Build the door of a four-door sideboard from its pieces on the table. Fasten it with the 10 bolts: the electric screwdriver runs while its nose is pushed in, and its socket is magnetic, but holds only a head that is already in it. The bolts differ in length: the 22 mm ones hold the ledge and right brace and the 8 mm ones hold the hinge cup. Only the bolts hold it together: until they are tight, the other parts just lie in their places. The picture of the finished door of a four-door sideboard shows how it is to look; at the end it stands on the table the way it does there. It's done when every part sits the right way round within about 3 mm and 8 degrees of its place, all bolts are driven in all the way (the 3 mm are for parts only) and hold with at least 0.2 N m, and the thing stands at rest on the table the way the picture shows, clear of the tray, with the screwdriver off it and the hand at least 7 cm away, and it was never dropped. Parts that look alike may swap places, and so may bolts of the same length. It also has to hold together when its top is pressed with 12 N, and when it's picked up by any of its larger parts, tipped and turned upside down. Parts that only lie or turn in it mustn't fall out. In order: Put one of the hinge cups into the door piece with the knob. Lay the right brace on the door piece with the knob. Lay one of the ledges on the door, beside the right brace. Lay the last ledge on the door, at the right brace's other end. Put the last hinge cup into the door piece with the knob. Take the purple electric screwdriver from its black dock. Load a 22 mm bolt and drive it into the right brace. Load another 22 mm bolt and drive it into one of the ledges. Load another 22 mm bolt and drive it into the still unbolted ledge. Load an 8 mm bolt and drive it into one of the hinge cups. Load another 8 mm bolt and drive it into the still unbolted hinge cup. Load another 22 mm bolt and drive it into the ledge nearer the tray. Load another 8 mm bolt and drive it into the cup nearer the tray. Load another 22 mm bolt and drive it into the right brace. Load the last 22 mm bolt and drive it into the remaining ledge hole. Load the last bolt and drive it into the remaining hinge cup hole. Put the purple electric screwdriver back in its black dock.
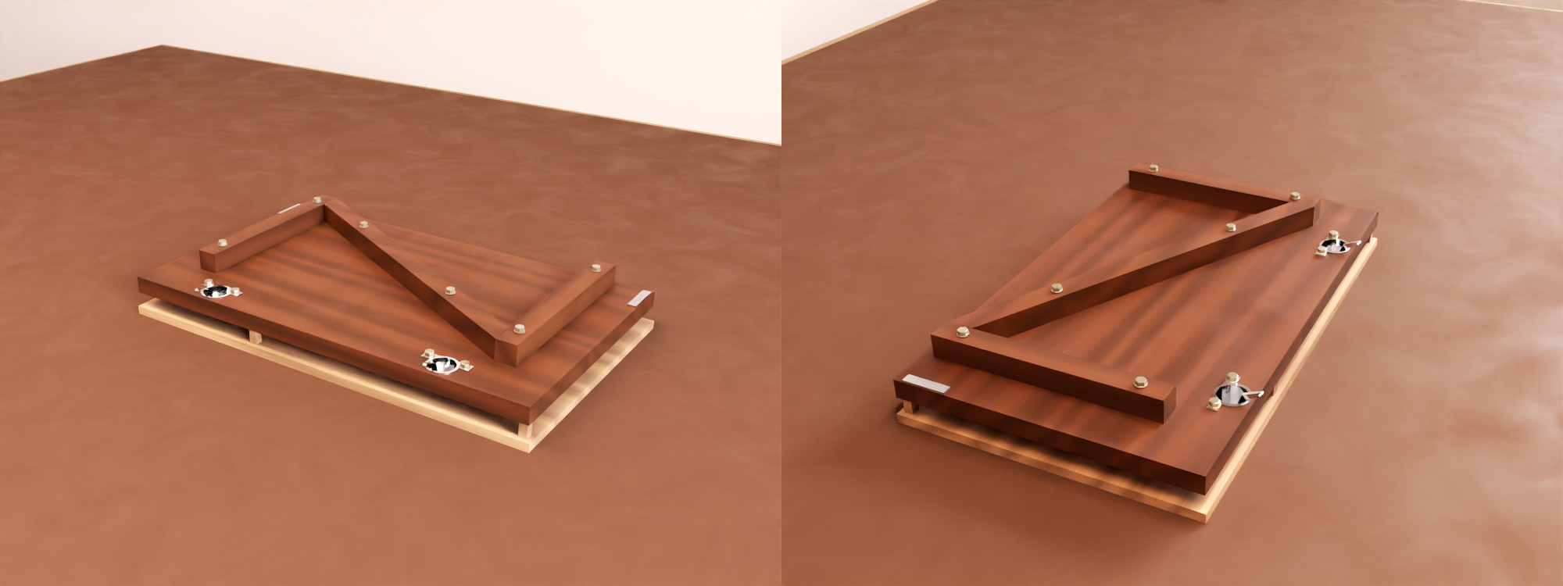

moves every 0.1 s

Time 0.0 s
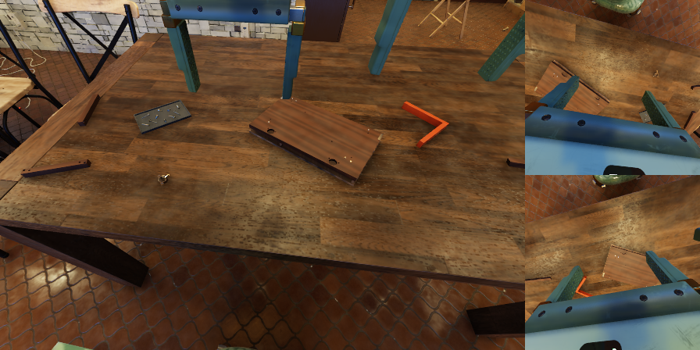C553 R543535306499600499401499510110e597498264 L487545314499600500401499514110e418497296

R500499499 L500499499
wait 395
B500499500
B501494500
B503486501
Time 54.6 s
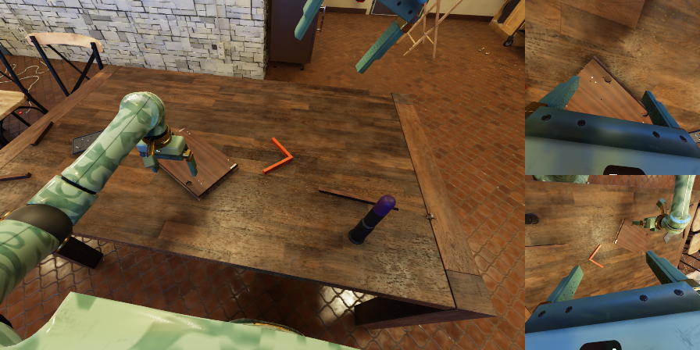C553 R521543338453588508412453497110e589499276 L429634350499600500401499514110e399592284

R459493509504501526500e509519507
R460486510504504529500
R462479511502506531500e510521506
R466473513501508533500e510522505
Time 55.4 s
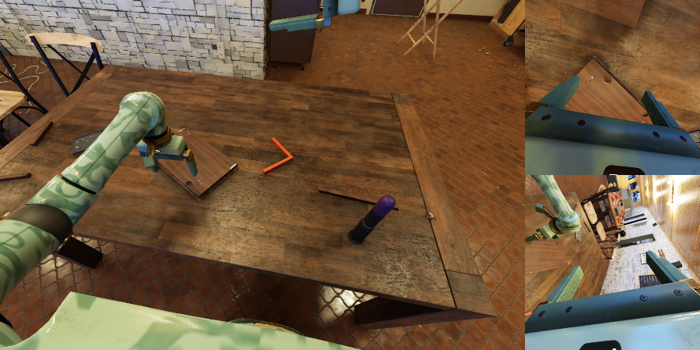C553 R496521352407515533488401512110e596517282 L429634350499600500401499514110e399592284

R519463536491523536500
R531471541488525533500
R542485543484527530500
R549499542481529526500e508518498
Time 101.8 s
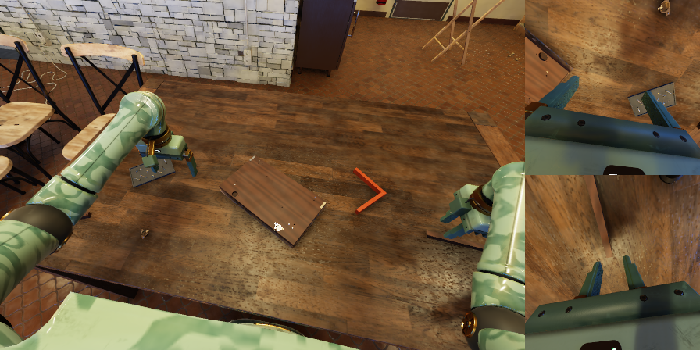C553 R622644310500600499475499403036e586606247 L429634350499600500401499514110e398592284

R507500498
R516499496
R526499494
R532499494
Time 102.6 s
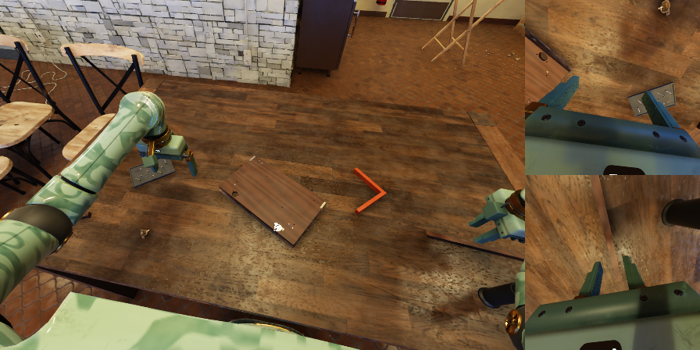C553 R641644307499600499475499403036e598599247 L429634350499600500401499514110e398592284

R503499499
hold
hold
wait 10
R500500500
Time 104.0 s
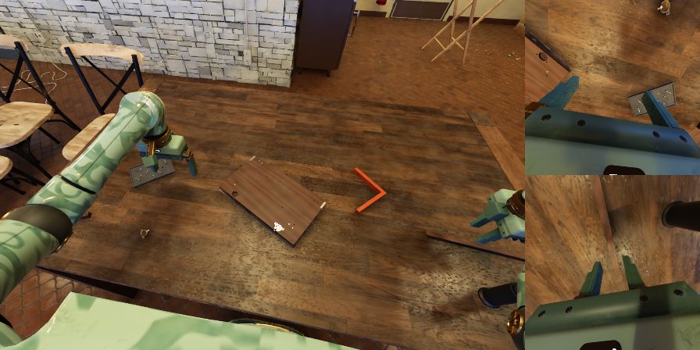C553 R641644307500600499475499403036e599599247 L429634350499600500401499514110e399592284

R500504500
R500509499
R500517499500501500500
R500524500
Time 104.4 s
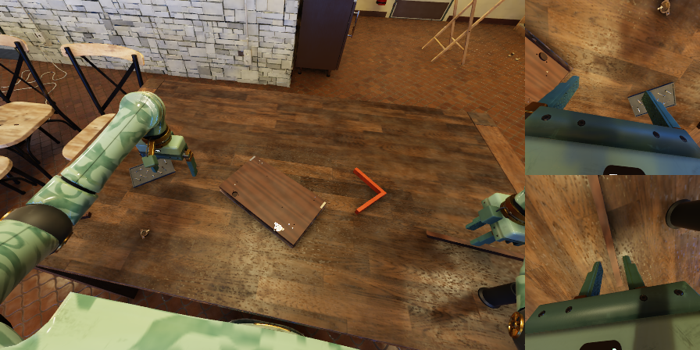C553 R641650307500600498474498403036e599599246 L429634350499600500401499514110e399592284

R500525500
R500522499501501500500
R500518499
R500514499
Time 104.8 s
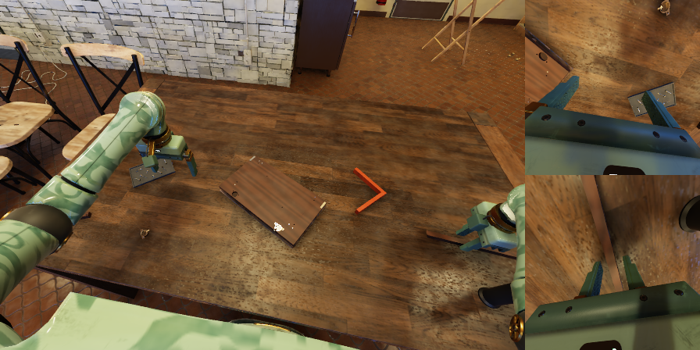C553 R641659307499600499473499404036e599599246 L429634350499600500401499514110e399592284

R500509500
R499506500
R499502501500500500500
hold
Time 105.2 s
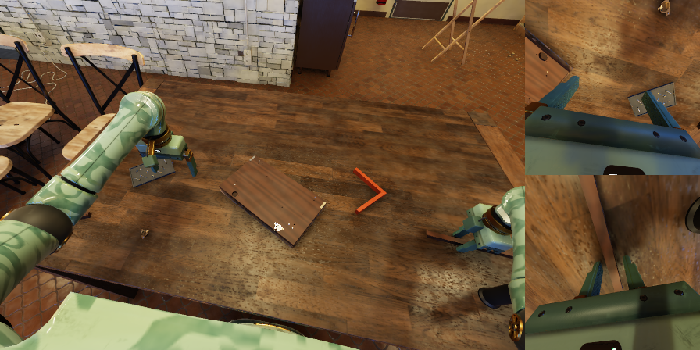C553 R641661307499600499473499404036e599599246 L429634350499600500401499514110e399592284

hold
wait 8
R500500499500500500464
hold
hold
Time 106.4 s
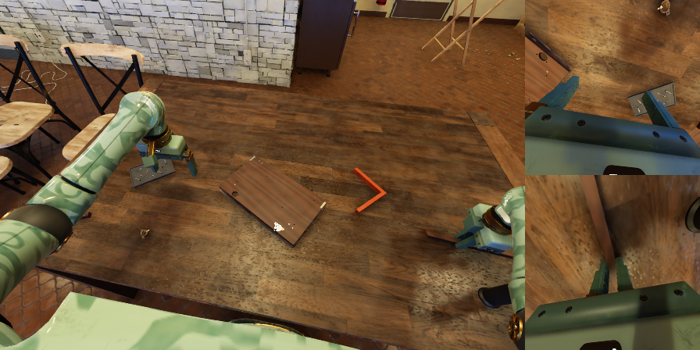C553 R641661307499600499473499404014e599599246 L429634350499600500401499514110e399592284

hold
hold
hold
hold
hold
R500499500
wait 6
R500499500 L502499499500500499460
R500496500 L507498496500500498460
R500491500 L515495492499500496460
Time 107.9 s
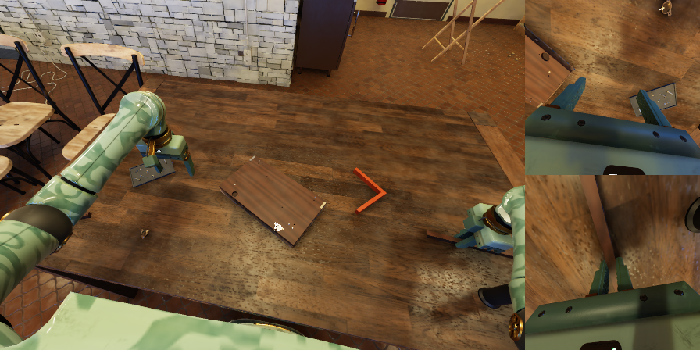C553 R641661307499600499473499404014e599599246 L430633349501600500401501514074e398592284

R497483500500501501500 L525490487498501492462
R492477500500503502500 L535486484498501489500
R483472502500506504500 L542484481498501487500e503503499
R475468503500509505500 L545483479498501486500
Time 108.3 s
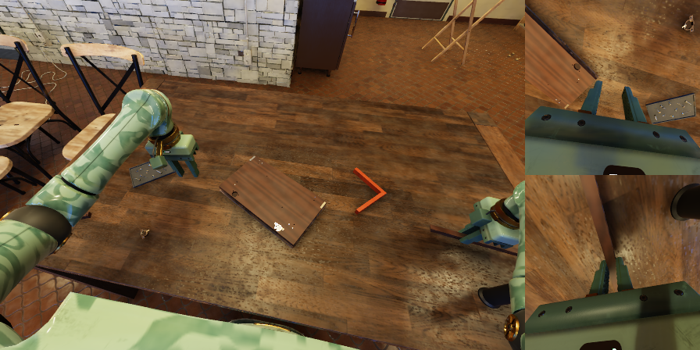C553 R637651308496600500469499405014e597601246 L444628343515599498402515515036e399592284

R468465504500512507500e475509515 L546483478497501485500e507507498
R467466504499513508500 L544484478497501486500
R472472504499511507500 L537487482498501488500
R479476505499509505500e497499505 L531490485498501490500e510508497
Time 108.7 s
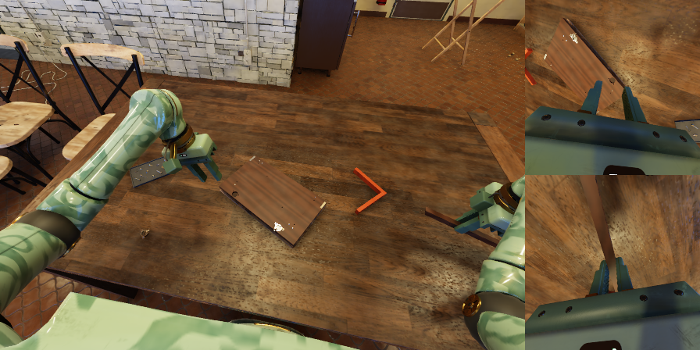C553 R625638309487599502453495412014e586604253 L463622334533594494407534516036e402594283

R480479504499509505500 L528491486498500491500
R475476504499510506500e546486471 L533488483498500490500
R467471505499512509500e551477472 L540485479498501487500
R461471504498513510500e545472480 L544483477498501486500
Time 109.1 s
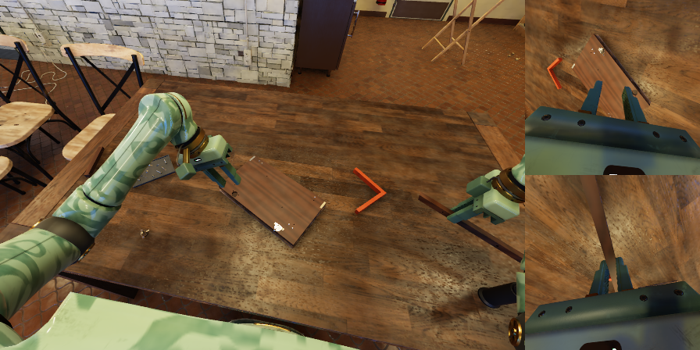C553 R614627311481598503440490420014e601598244 L478617327548587491414548515036e407599282

R458474505498514510500e535473488 L545482477498501485500
R456478505498514510500 L543481478498501486500
R454482504497513510500 L539482480498501487500e524513493
R454484505497512510500 L530485485499501490500
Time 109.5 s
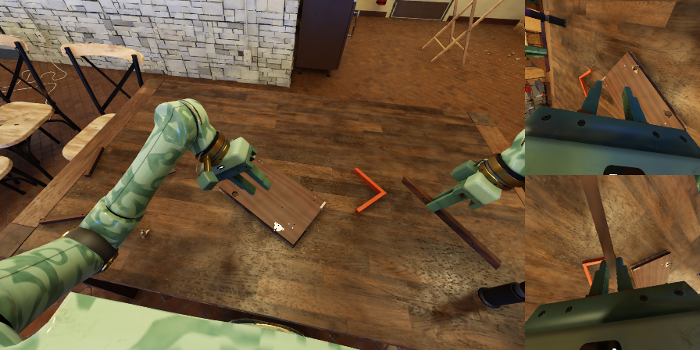C553 R595618313469595504428479434014e611590242 L497609318564576488426565514036e417604280

R455485506497512509500 L519490490499500493500
R454485507496513509500 L510495494499500496500
R453485507496513509500e492501513
R453485507496512509500
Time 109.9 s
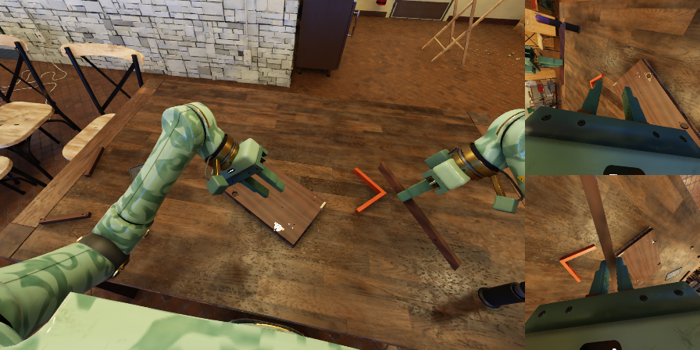C553 R576612315458591506420466450014e609590246 L503607315569571487430570514036e420606278

R453486507495512509500
R454486506495512509500e487504516
R454486506495512509500
R453488506495511509500
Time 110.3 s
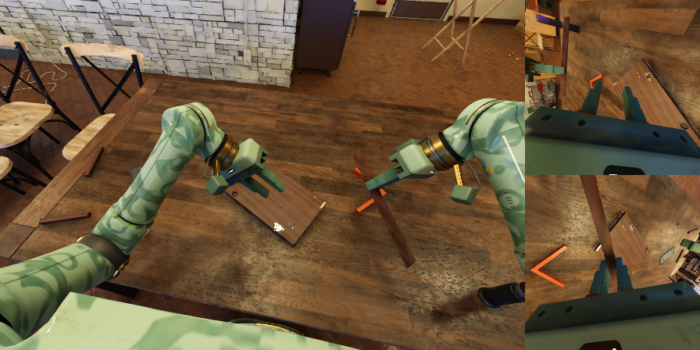C553 R556606317449585507418453468014e604591253 L503607315569571487430570514036e420606278

R454492507495511509500e479509515
R455499507494511509500
R455506507493511509500e471517508
R455512507493511509500
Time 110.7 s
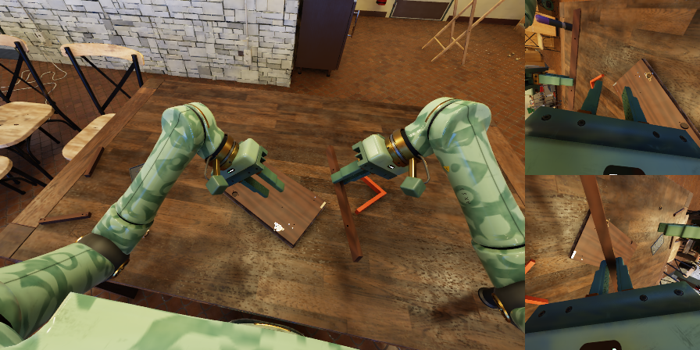C553 R536606320439579508421441486014e594596258 L503607315569571487430570514036e420606278

R455516506493511509500
R458516505494510508500e466519498
R461515505494509508500
R470511504495507506500
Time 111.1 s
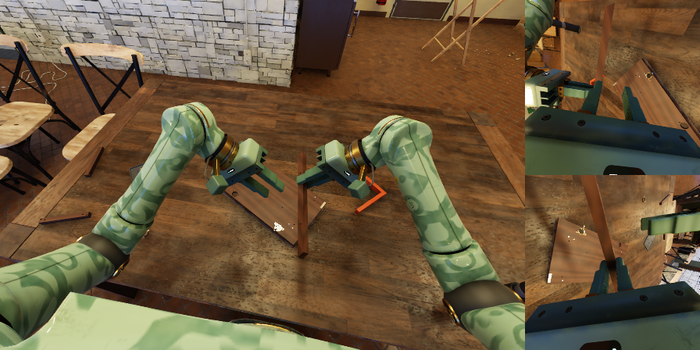C553 R517612322431572510428431504014e580603258 L503607315569571487430570514036e420606278

R481507503497505504500
R491504501499503502500
hold
R500500500
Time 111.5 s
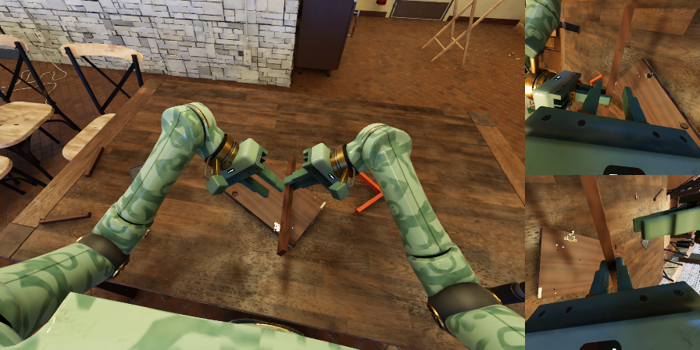C553 R512614323429570511431428510014e576605258 L503607315569571487430570514036e420606278

hold
hold
hold
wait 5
L502501499
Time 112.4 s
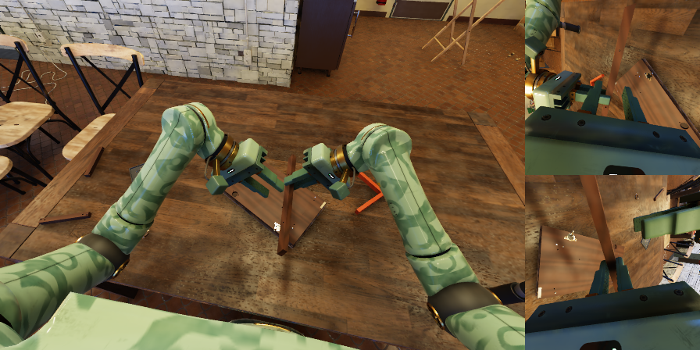C553 R512614323429570511431428510014e576605258 L503607315569571487430570514036e420606278

L505504498
L509509498500499500500
L513514498e515509489
L514515498500499500500
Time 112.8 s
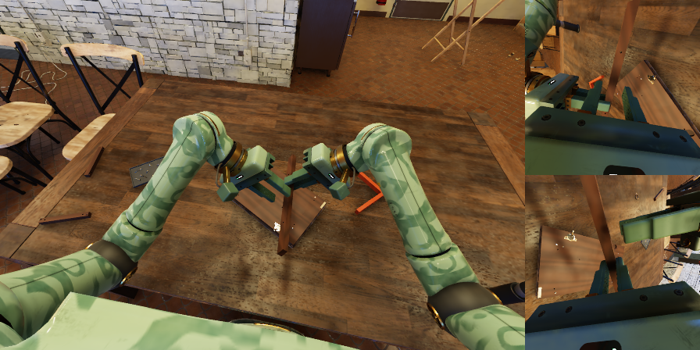C553 R512614323429570511431428510014e576605258 L507612314569571488430570513036e424608276

L513513498
L510510498
L507507498
L504503499
